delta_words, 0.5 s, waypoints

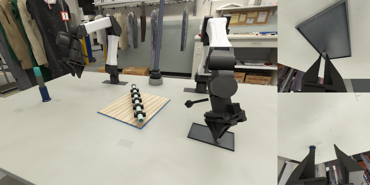R -383 254 859, -26 91 -32, 77 0 -63, 61. L 251 354 407, 17 91 -38, 91 0 41, 14. Camera 381, -2 41 91, 100 4 0

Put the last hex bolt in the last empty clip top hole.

R right 0 tipaway 0 L down 11 near 1 tipaway 0 open 1
